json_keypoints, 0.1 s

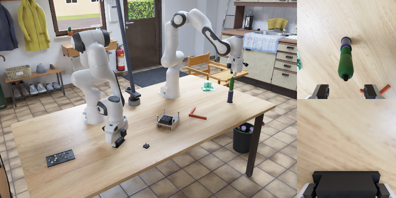R 428 -367 24, 0 0 -100, -50 86 0, 79. L 453 647 248, 0 0 -100, 87 -50 0, 49. Camera 1548 -870 845, -76 50 -41, 56 83 -3
{"right": {"points": [427.6, -368.0, 144.3, 452.7, -410.3, 24.1, 402.7, -324.5, 24.4]}, "left": {"points": [453.1, 647.0, 368.0, 483.2, 629.4, 248.1, 423.4, 663.8, 247.9]}}

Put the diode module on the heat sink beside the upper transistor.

{"right": {"points": [427.5, -367.9, 144.1, 442.5, -393.0, 24.0, 412.7, -341.8, 24.2]}, "left": {"points": [453.0, 647.1, 368.0, 483.2, 629.4, 248.1, 423.4, 663.9, 247.9]}}
